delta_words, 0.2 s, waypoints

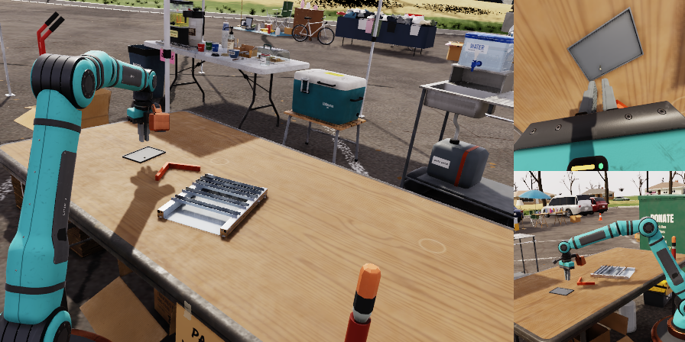R -390 568 1548, -1 100 3, 71 -1 71, 11. Base. Camera 659, 3 40 92, 100 -8 0

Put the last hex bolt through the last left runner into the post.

R left 5 down 44 away 8 tipaway 1 cw 3 tipleft 1 B500500500
